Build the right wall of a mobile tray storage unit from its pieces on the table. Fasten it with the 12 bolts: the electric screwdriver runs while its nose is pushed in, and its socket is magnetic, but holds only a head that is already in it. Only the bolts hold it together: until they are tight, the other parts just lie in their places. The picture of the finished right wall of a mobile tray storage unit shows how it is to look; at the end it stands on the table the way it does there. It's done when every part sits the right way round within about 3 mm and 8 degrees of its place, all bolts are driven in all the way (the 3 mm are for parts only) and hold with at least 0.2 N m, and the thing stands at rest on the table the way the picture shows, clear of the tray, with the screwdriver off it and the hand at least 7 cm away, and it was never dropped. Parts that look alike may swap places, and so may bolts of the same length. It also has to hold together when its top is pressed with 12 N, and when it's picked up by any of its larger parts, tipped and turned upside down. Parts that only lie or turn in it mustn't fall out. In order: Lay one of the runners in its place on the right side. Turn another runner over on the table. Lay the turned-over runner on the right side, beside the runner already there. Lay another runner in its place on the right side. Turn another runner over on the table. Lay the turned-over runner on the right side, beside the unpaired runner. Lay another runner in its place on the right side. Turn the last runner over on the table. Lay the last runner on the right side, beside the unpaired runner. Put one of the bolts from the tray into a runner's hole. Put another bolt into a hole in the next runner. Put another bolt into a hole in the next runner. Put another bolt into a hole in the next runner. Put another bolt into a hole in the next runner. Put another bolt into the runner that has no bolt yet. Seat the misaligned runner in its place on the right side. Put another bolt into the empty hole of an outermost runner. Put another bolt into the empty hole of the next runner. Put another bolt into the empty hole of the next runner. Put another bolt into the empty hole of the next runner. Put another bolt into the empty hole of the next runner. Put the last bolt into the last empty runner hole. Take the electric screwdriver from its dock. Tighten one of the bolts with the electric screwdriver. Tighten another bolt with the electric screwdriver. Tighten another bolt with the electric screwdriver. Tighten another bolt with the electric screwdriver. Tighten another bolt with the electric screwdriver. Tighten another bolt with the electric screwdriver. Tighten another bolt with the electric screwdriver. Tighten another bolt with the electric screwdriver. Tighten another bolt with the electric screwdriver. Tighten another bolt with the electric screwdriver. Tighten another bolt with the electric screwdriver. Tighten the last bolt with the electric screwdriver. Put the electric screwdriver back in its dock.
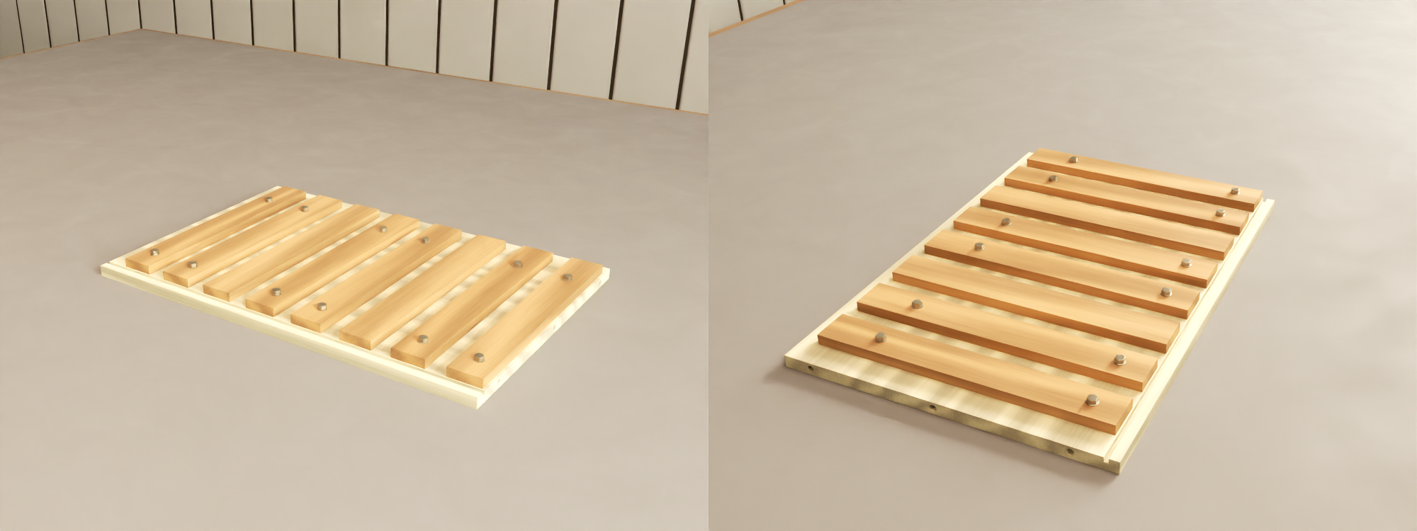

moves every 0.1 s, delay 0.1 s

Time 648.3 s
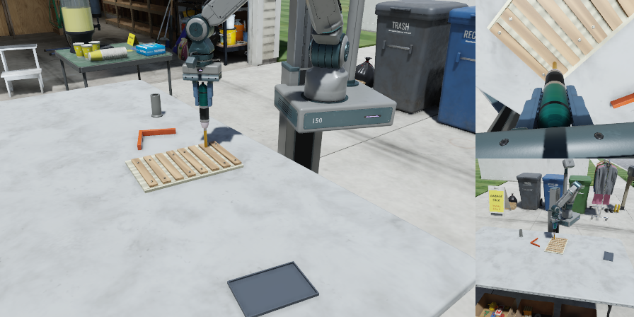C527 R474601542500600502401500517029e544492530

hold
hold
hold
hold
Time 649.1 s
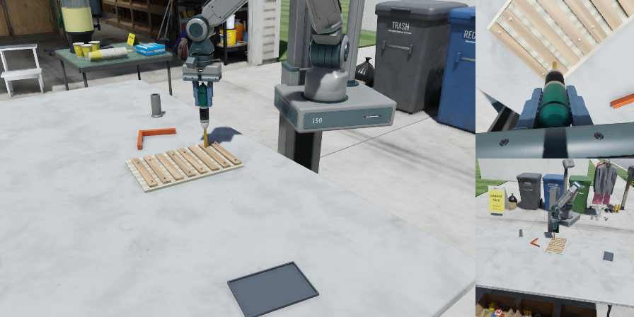C527 R473601542500600501401500517029e544492530

hold
hold
hold
hold
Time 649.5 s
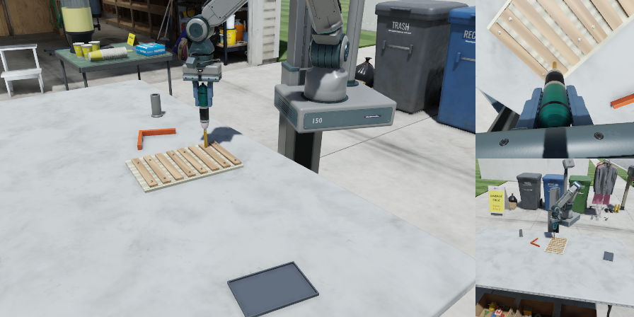C527 R474601542500600501401500517029e544492530

hold
hold
hold
hold
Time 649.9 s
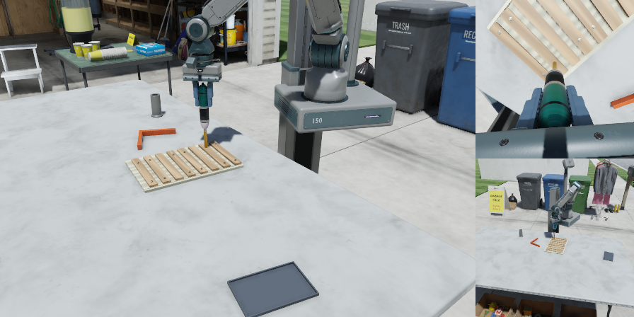C527 R474601542500600501401500517029e544492530

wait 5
R500502502499500501500
R502501508494500502500
R504501514490500504500
R504502517488500504500
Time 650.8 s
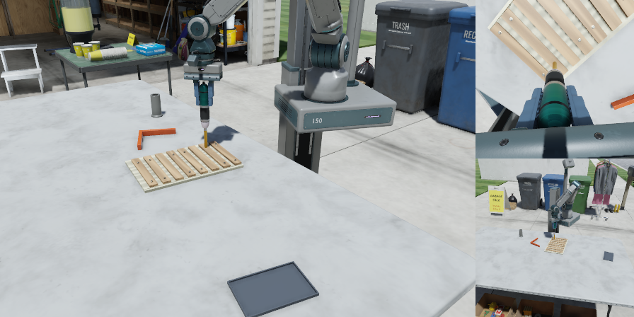C527 R474601545498600493401499517029e544488536

R504504517488500504500
R504506517487500504500
R504506518487501504500
R504506517487501504500
